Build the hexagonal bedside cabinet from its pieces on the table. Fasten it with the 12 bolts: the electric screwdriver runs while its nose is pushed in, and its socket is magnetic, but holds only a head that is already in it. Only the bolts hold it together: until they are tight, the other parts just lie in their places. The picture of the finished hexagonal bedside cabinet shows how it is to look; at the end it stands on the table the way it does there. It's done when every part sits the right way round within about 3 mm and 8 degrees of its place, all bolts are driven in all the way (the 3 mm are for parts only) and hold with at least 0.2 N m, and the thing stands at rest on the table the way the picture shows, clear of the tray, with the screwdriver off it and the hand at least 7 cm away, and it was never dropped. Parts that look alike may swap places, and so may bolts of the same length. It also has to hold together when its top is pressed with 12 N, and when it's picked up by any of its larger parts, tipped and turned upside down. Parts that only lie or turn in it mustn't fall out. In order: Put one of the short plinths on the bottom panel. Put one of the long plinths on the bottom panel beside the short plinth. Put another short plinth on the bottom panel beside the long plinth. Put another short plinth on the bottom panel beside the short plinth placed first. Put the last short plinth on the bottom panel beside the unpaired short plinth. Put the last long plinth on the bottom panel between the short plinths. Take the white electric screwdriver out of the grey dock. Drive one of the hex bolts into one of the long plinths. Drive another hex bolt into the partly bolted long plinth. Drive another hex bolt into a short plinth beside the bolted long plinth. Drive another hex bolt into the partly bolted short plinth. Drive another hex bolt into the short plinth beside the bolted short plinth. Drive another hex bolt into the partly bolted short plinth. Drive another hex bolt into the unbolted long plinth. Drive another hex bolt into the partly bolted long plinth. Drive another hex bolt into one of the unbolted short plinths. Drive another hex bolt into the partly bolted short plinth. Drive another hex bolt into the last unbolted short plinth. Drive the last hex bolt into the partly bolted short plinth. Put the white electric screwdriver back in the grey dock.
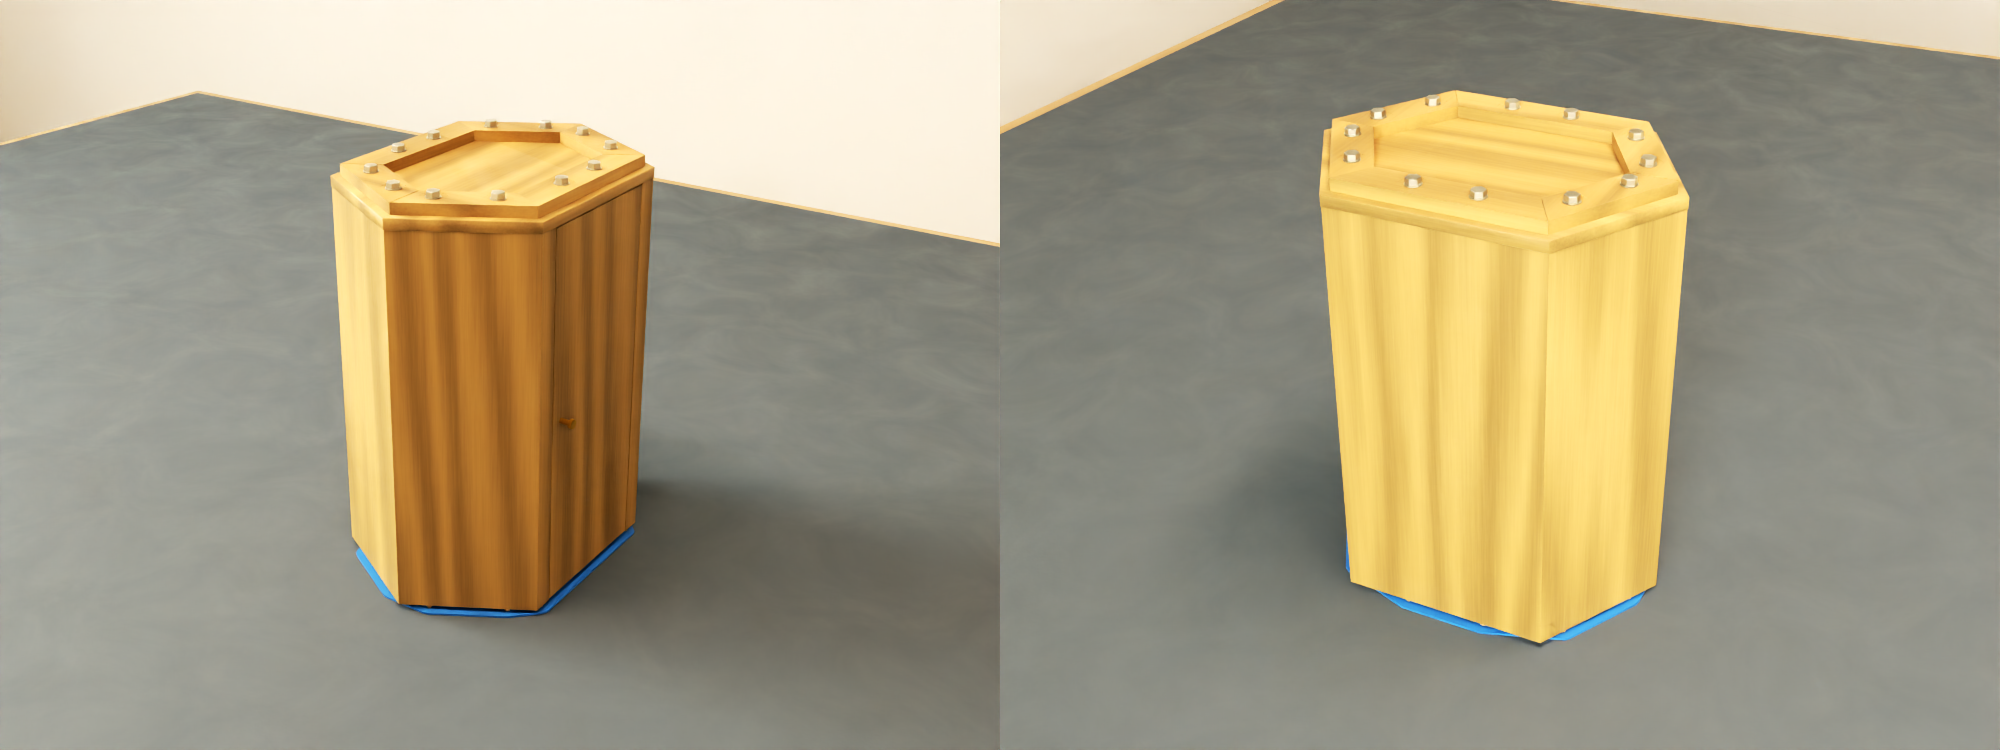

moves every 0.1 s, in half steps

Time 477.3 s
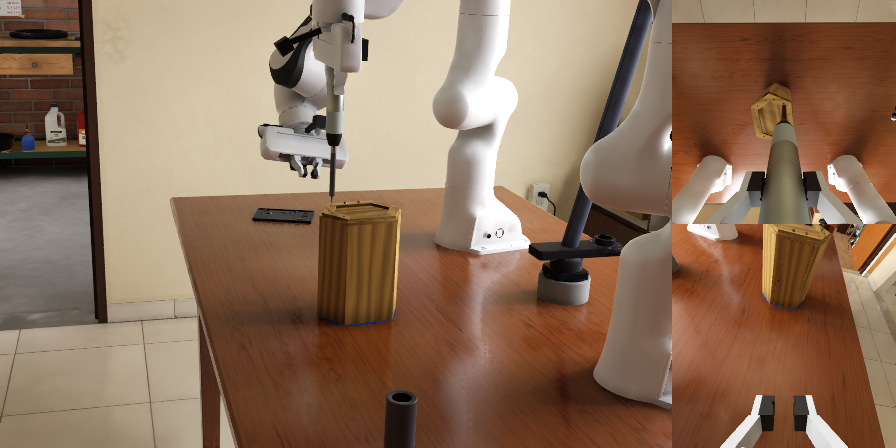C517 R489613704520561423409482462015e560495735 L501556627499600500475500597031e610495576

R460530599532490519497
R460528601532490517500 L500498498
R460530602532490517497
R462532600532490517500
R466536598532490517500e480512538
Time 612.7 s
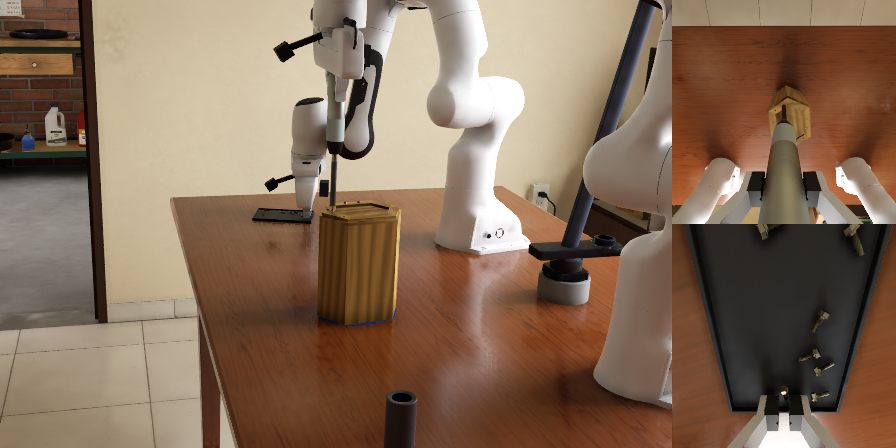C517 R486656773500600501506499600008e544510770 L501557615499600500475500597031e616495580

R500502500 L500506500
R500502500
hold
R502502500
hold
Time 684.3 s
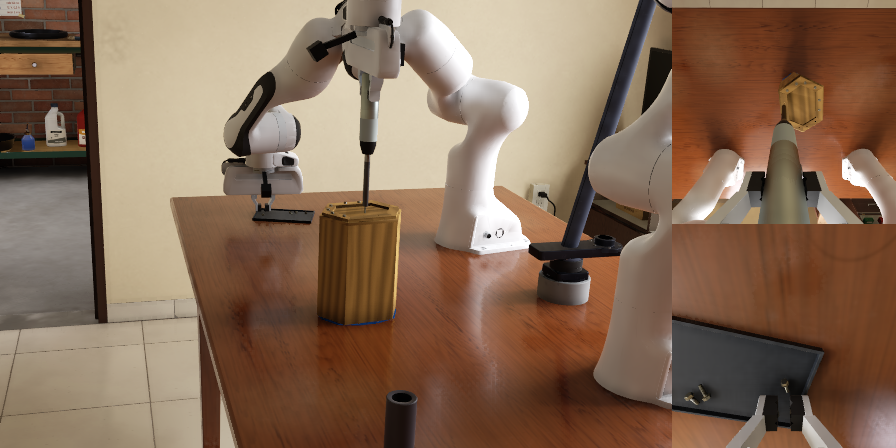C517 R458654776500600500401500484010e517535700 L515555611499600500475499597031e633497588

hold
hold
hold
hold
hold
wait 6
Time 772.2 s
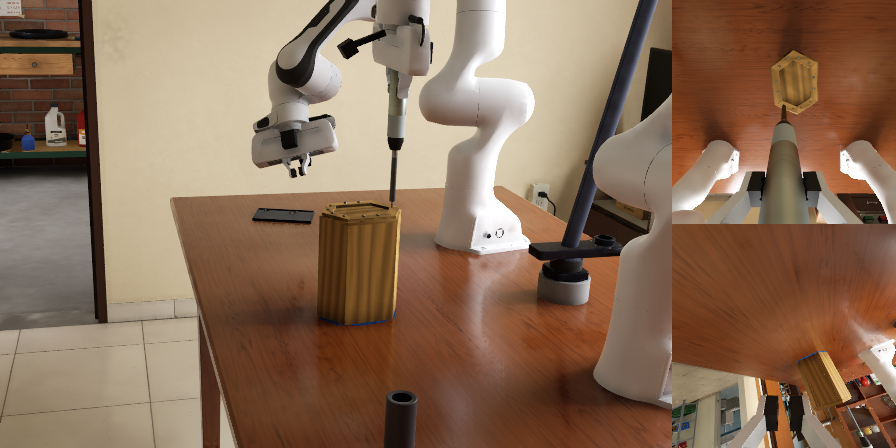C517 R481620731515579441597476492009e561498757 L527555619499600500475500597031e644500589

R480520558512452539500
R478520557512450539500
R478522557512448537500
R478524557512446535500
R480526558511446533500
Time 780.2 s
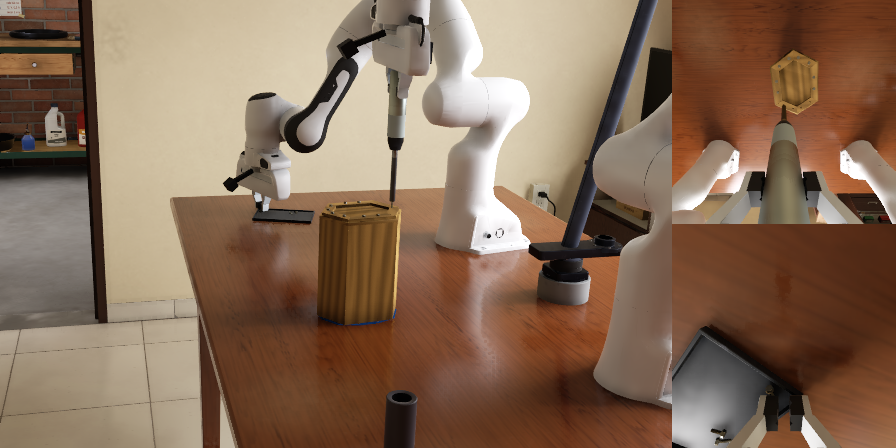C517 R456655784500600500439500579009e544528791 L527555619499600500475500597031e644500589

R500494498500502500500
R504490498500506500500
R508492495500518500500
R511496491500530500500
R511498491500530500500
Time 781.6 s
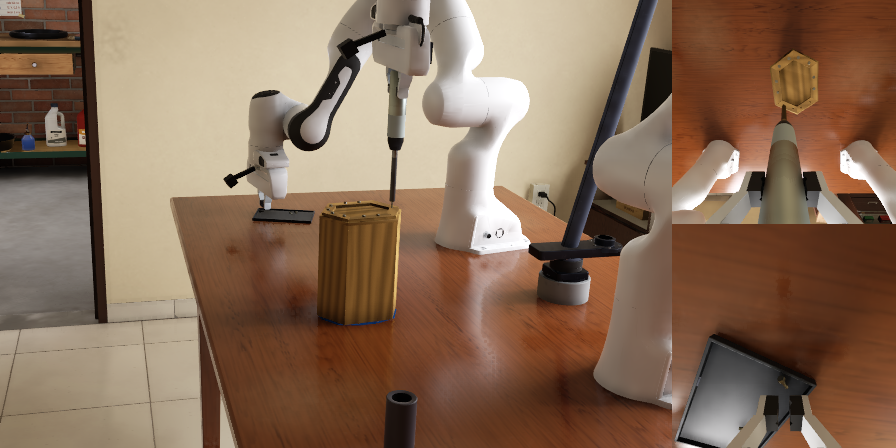C517 R458654782500600501458499591009e544524788 L527555619499600500475500597031e644500589

hold
hold
hold
hold
hold
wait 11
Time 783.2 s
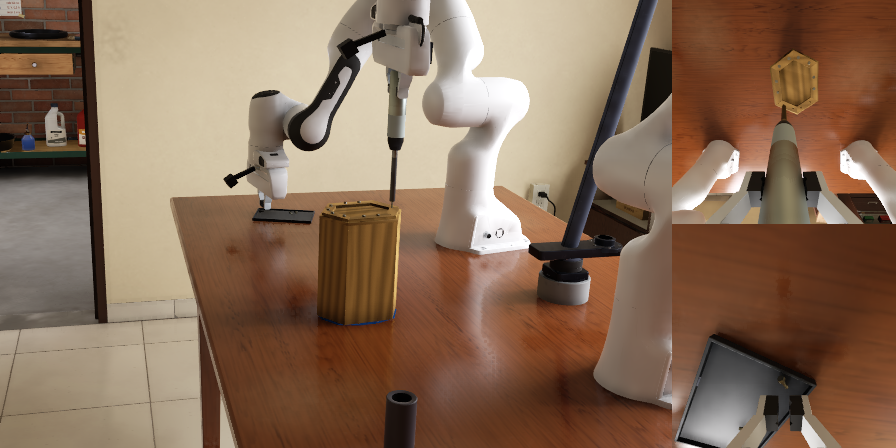C517 R458654782500600501458499591009e544524788 L527555619499600500475500597031e644500589

hold
hold
hold
hold
hold
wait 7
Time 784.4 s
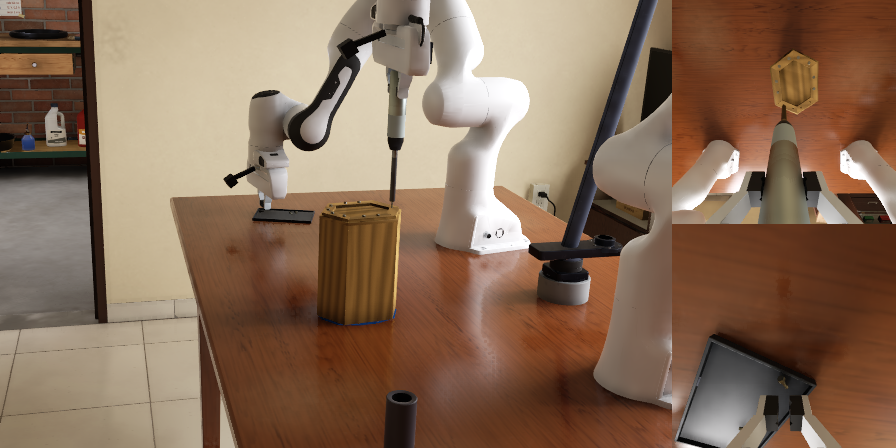C517 R458654782500600501458499591009e544524788 L527555619499600500475500597031e644500589

hold
R498500500500494500500
R496500502500486500500
R494502505500470500500e506514516
R491502509500456500500
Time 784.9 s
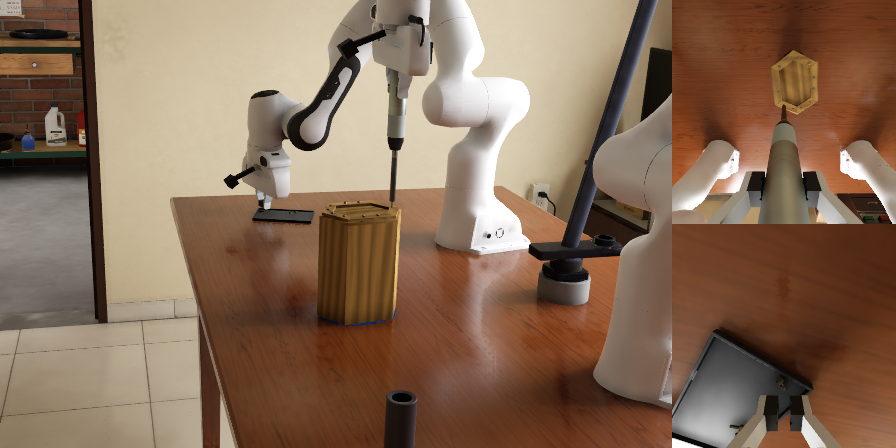C517 R458654783500600501444500583009e544526789 L527555619499600500475500597031e644500589

R489504509500456500500
R491502507500466500500e508520519
R496506504500480500500e510522523
R496504504
R498504500
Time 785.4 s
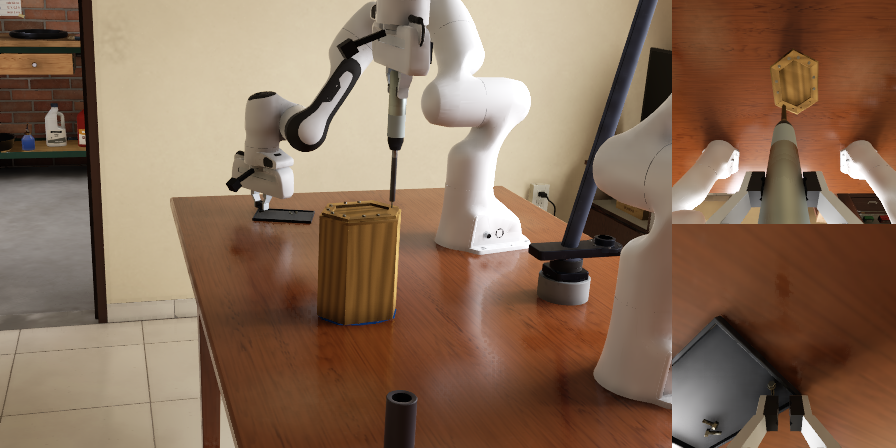C517 R456655784500600501427499568009e546530794 L527555619499600500475500597031e644500589

R500504500
hold
R500502500
R500502500
hold
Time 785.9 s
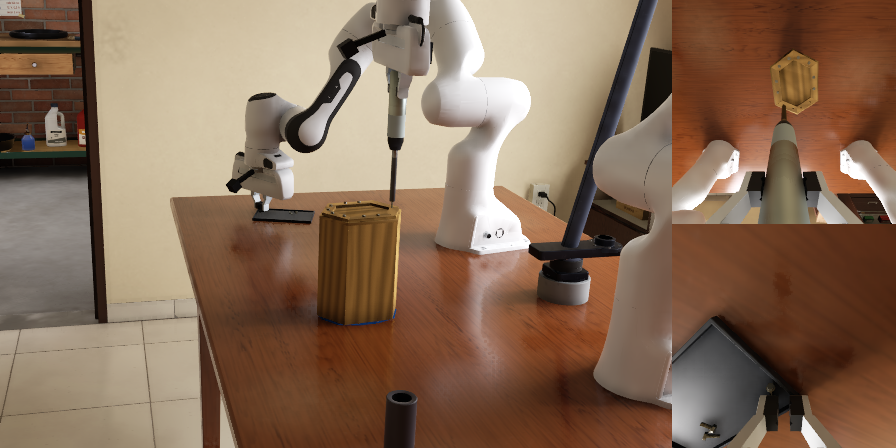C517 R456656784500600501427499569009e546531794 L527555619499600500475500597031e644500589

R500502498
hold
R502502496
hold
R502502496
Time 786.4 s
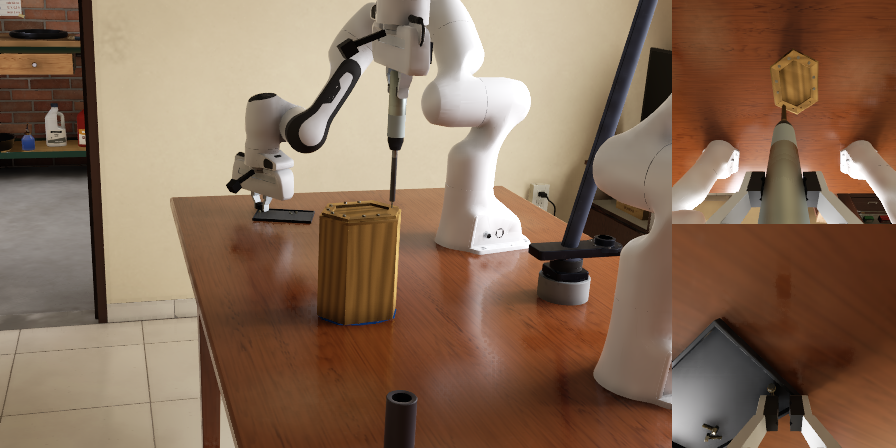C517 R456656784500600501427499569009e546531794 L527555619499600500475500597031e644500589

R504502498
R504502498
R504502498
hold
hold
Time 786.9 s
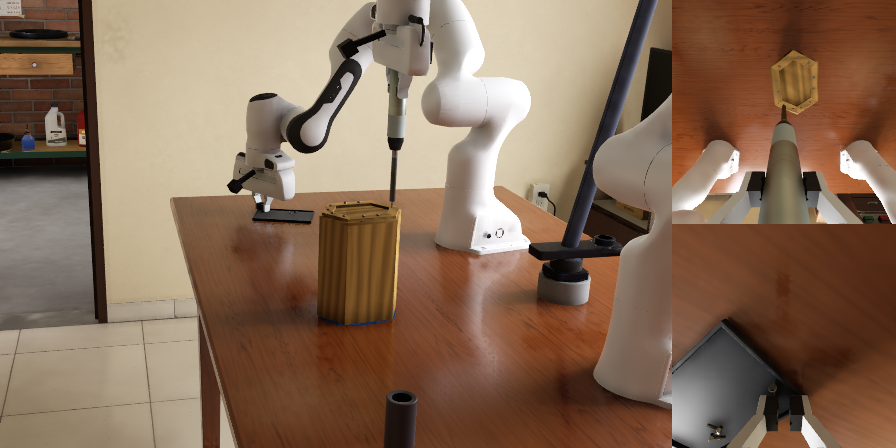C517 R457656783500600501427499569009e546530794 L527555619499600500475500597031e644500589

R502498500
R504492500
R504490498500510500500
R505490493500526500500
R509494491500532500500
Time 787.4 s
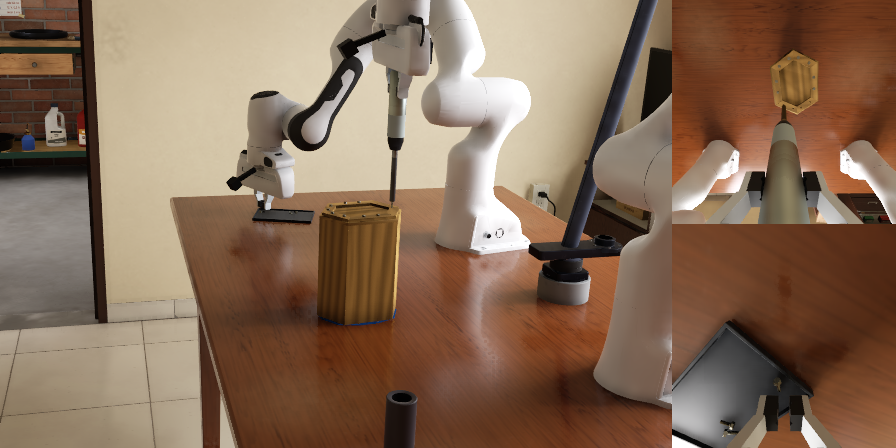C517 R458654782500600501436499577009e546528793 L527555619499600500475500597031e644500589

R509496493500528500500
R506498495500518500500
R502500498
hold
hold
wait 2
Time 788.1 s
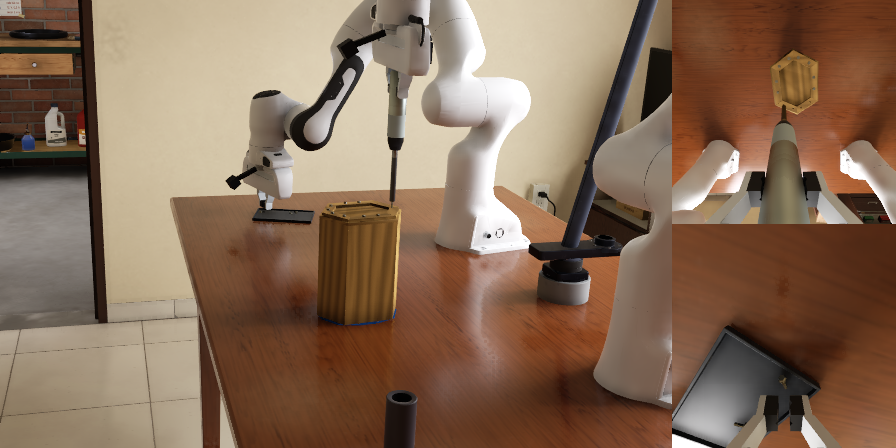C517 R459654781500600501445499583009e546526791 L527555619499600500475500597031e644500589

hold
hold
hold
hold
hold
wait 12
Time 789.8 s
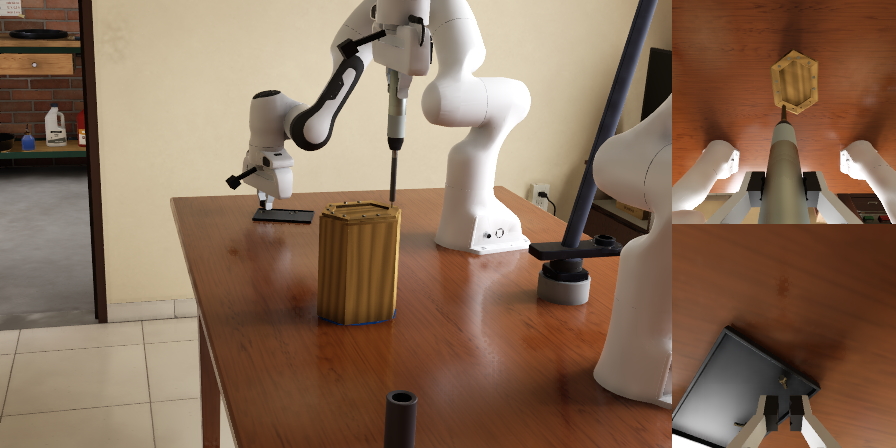C517 R459654781500600501445499583009e546527791 L527555619499600500475500597031e644500589

hold
hold
hold
hold
hold
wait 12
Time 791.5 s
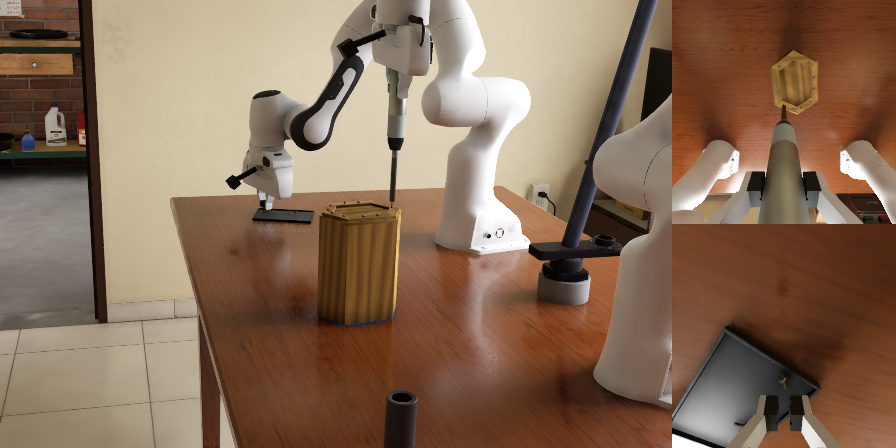C517 R459654781500600501445499583009e546527791 L527555619499600500475500597031e644500589

hold
hold
hold
hold
hold
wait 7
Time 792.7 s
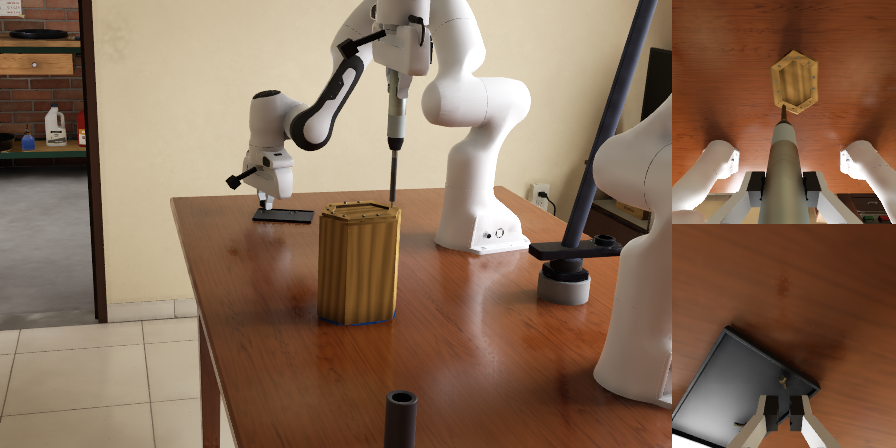C517 R459654781500600501445499583009e546527791 L527555619499600500475500597031e644500589

hold
hold
hold
hold
hold
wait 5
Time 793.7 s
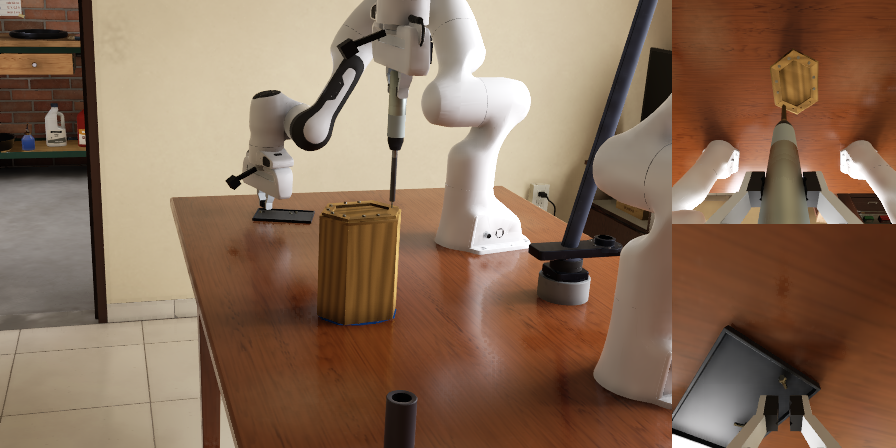C517 R459654781500600501445499583009e546527791 L527555619499600500475500597031e644500589

hold
hold
hold
hold
hold
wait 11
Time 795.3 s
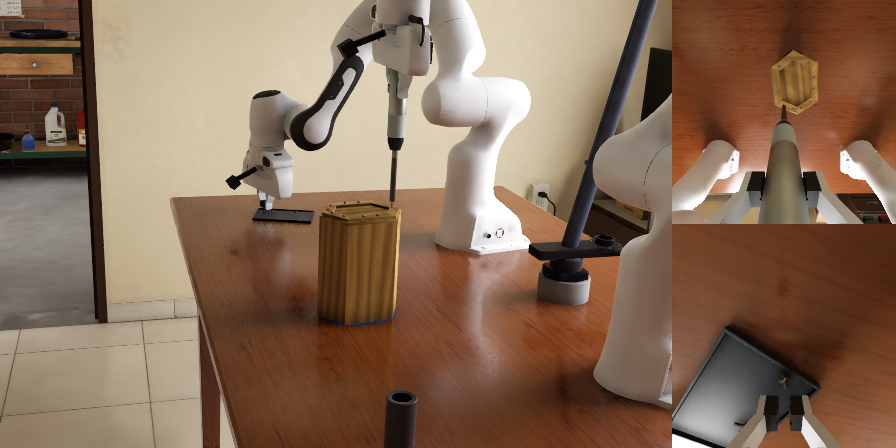C517 R459654781500600501445499583009e546527791 L527555619499600500475500597031e644500589

R500504500500494500500 L500500500
R502508498500486500500 L500504500
R502510498500486500500 L500506500
R500508500 L502504500
R498506502500498500500 L502504500
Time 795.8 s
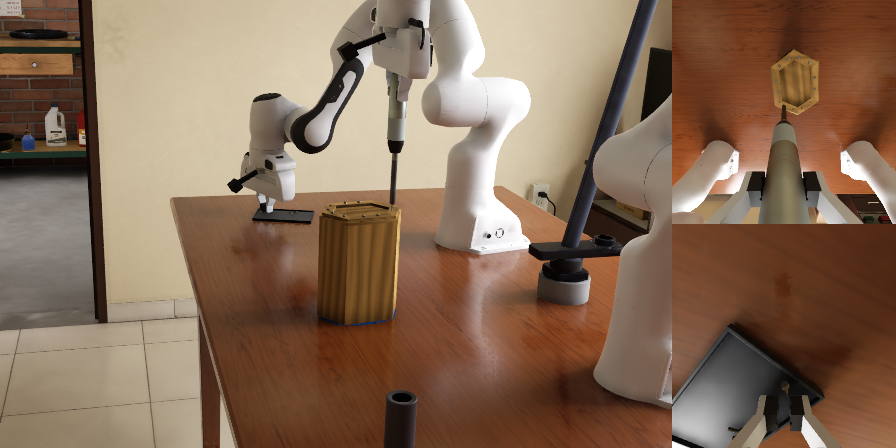C517 R459655781500600501438499579009e546528792 L527556619499600500475500597031e644500589

R498504502 L502506500
L500506500
R500502500 L500504500
L500502500
R500502500
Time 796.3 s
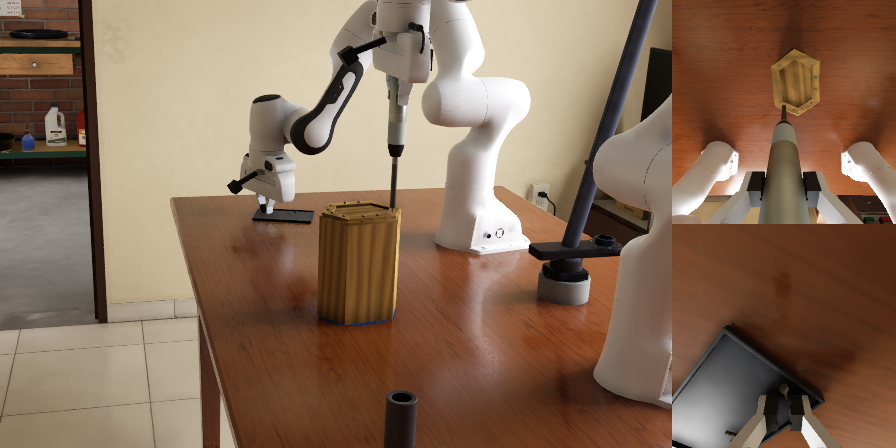C517 R459656781500600501438499579009e546528792 L528558619499600500475500597031e644500589

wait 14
R500500500500500500497 L500500500
L500504500
L500508500
R500500500500500500507 L500510498
R500500500500500500497 L500508498
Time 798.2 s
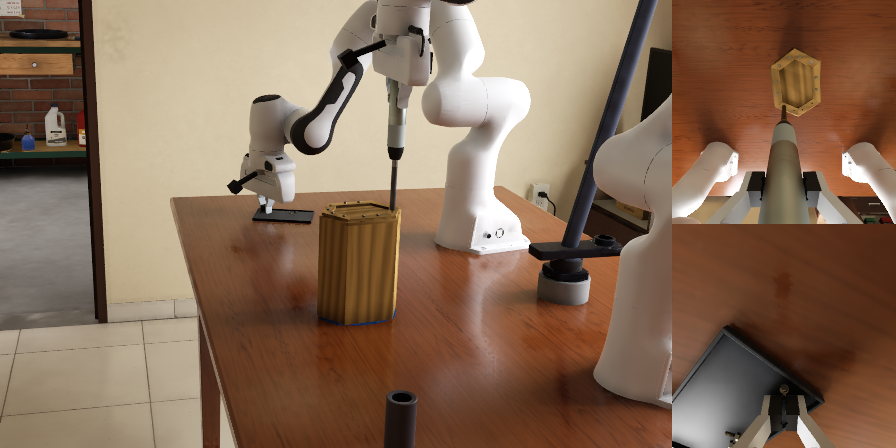C517 R459656781500600501438499579003e546529792 L528559619499600500475500597031e644500589

L500508500
R500500500500500500497 L500508500
L500508500
L502508500
hold
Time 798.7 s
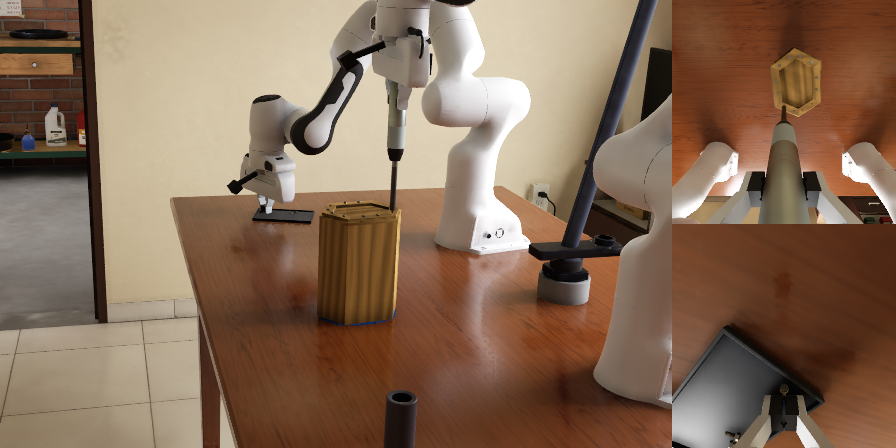C517 R459656781500600501438499579002e546529792 L527560619499600500475500597031e644500589

hold
L502508498
R500496500
R502488500
R502474498498504498500 L502506498
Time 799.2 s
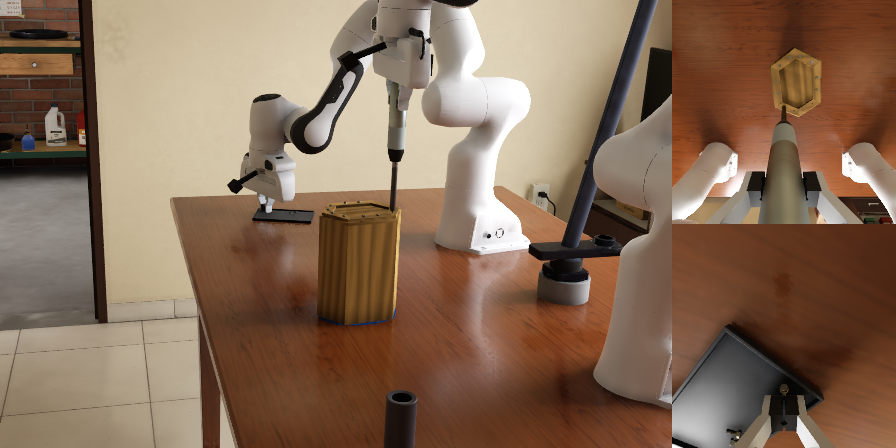C517 R459656781500600501438499579002e546528792 L528560618499600500475499597031e645500589

R504458496496512498500
R507448487494526497500
R512448475487544495500
R514456458483558492500e525474487
R516464454483562488500
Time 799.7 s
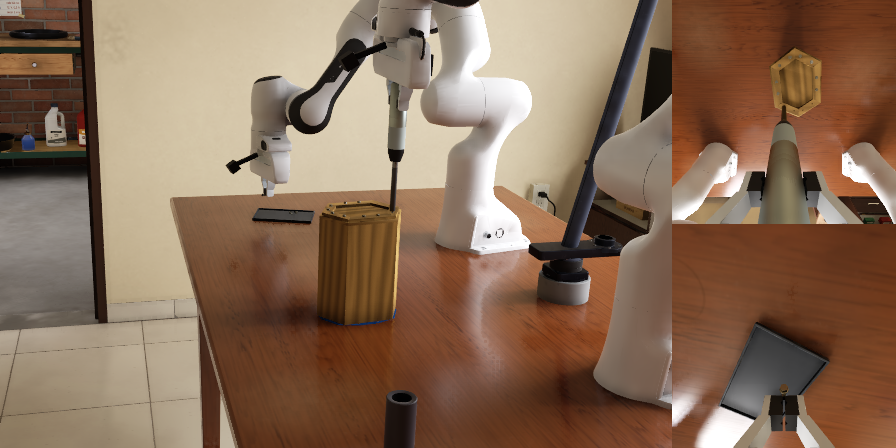C517 R461644777502600493459507591002e552520788 L528560618498600501475499597031e645500589

R517468448482562486500
R517470448482562484500
R519472446484562481500 L500506500
R521472448484560480500 L500508500
R521472448486560479500
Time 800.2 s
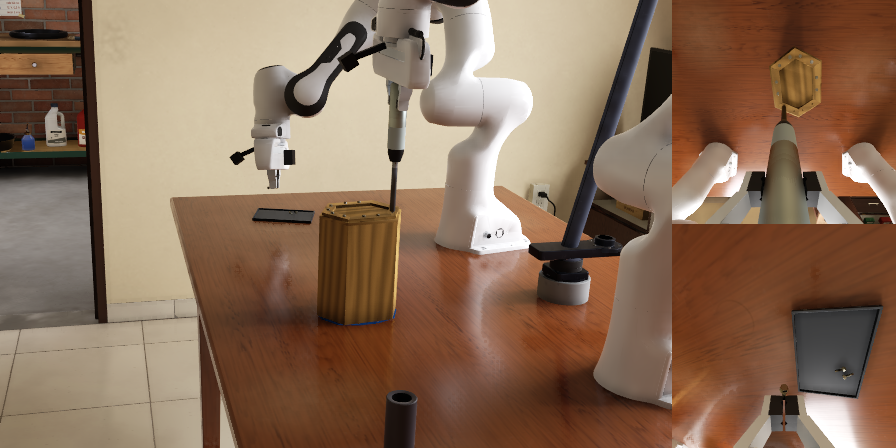C517 R466635762507596474524523594002e556514783 L528560618499600500475499597031e645500589

R521474450485560475500
R521476448485558473500 L502508500
R523480449485556471500
R521480448487556471500
R519478448489556467500 L500508500
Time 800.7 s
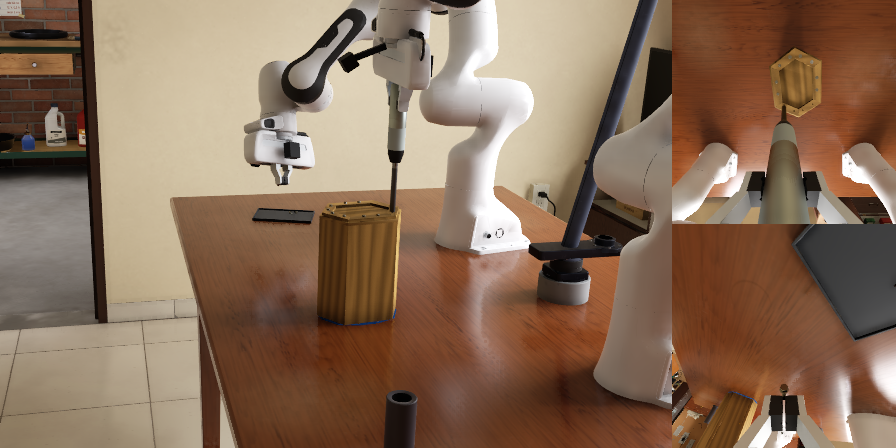C517 R471630750510591459570522568002e558509778 L528561618499600500475499597031e645500589

R519478448488554465500
R519480448488552465500 L500506500
R519480448488552463500
R521480448488550461500
R522482443490550459500
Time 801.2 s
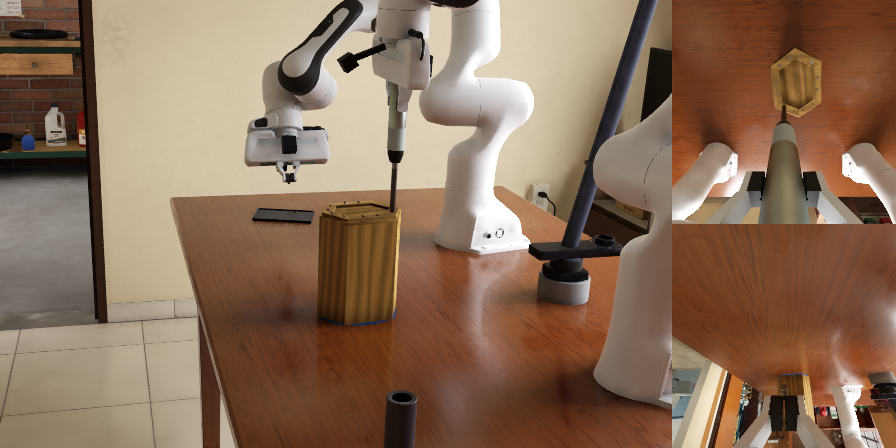C517 R477624735514581443598495518002e560505772 L528561619499600500475500597031e644500589

R522482441490548457500
R522482443491546455500
R521482448491544455500
R521482448491542453500
R521484448491542451500
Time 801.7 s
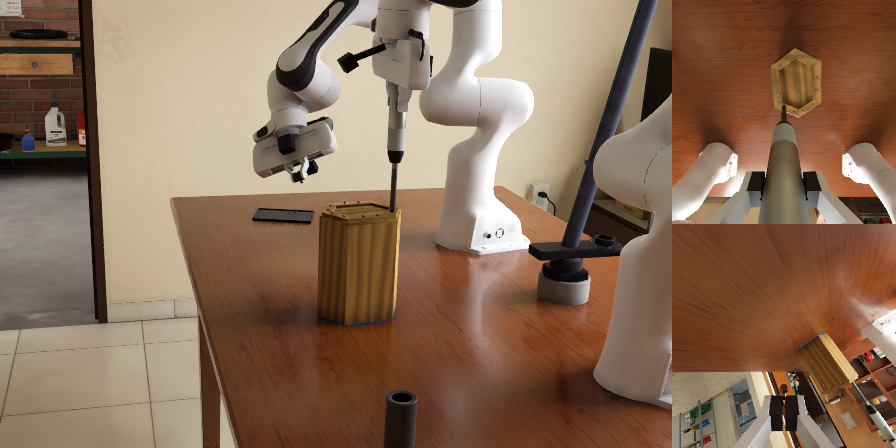C517 R483619720518569430586455477002e560501766 L528561619499600500475500597031e644500589

R523484447491540451500 L502508500
R523484447493538448500 L500508500
R523482447493538446500
R523482445493536446500
R521482446494532444500
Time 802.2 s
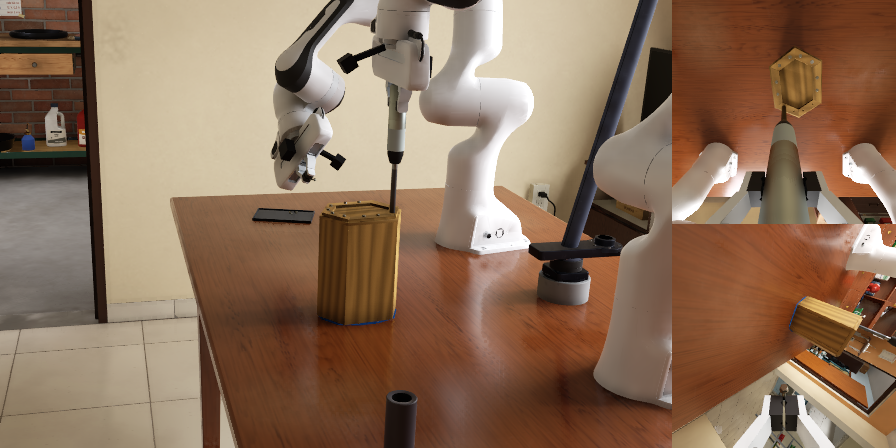C517 R489615706520555419542420456002e559499760 L528561619499600500475500597031e644500589

R519482446494530444500
R520482444494530442500
R522484443494528442500
R522484443494524440500
R521484448496524440500
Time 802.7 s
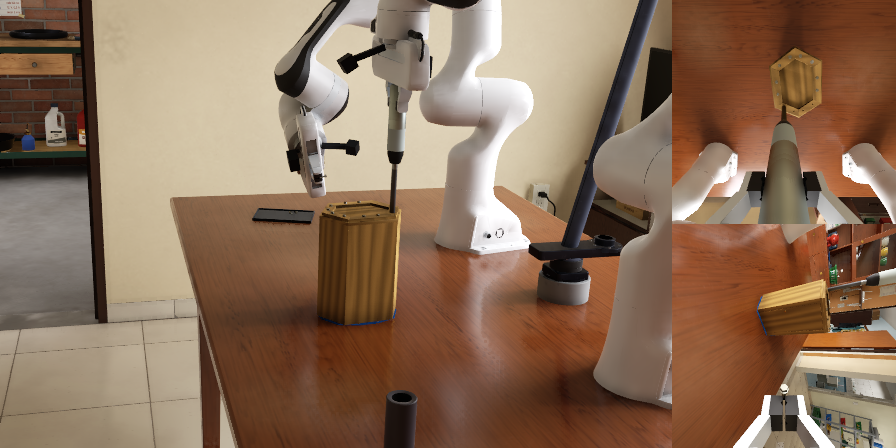C517 R494610691523539411483412456002e557499757 L528561619499600500475500597031e644500589

R519484448496522438500
R520484444496520438500
R520484444494518438500
R521486446496514438500
R517486448496512436500
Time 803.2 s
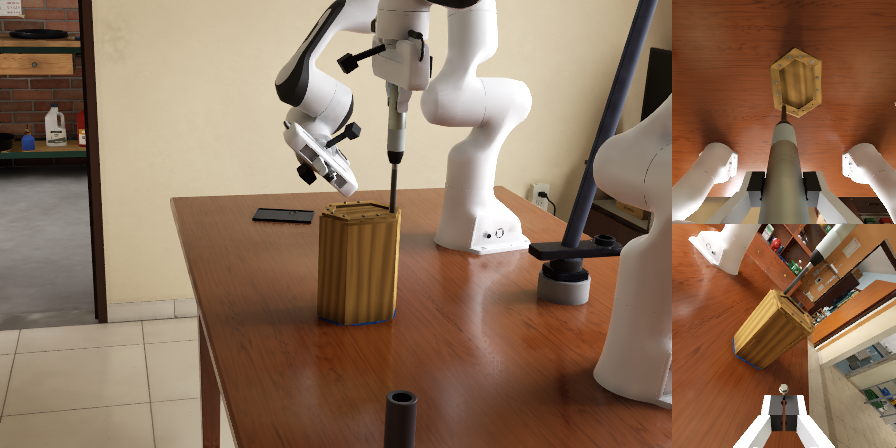C517 R499606676524522406430437467002e553500757 L528561619499600500475500597031e644500589

R517486446496510436500
R517486444498508436500
R518486442498506436500e467520515
R518488442496504442500
R517492444497504454500
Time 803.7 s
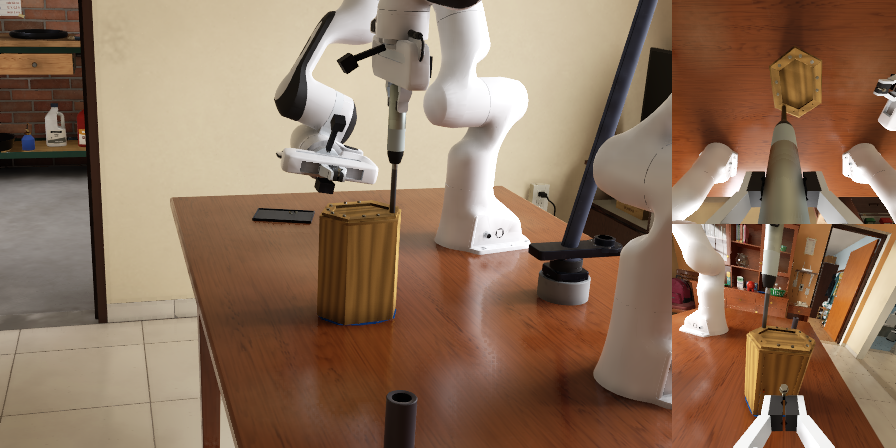C517 R504602661525505403404487474002e544506761 L528561619499600500475500597031e644500589

R515496450499502472500
R513498467499500488500
R506500481500500498500
hold
R502500498 L500506500
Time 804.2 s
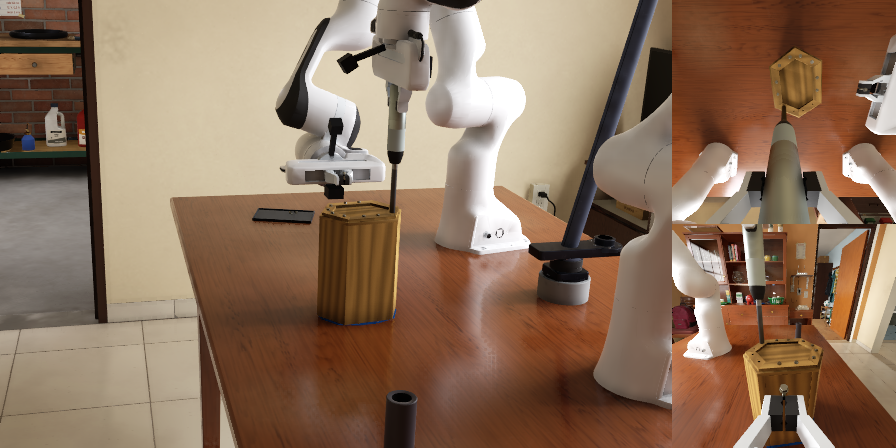C517 R507602653525501403403500475002e540508760 L528561619499600500475500597031e644500589

hold
hold
hold
hold
hold
